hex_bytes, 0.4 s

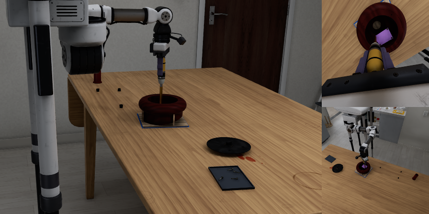R 12 391 1768, 0 100 0, -18 0 -98, 29. Base. Camera 1347, 1 29 96, 100 -3 0

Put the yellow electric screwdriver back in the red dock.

8027FF5A4800800800D89800800800
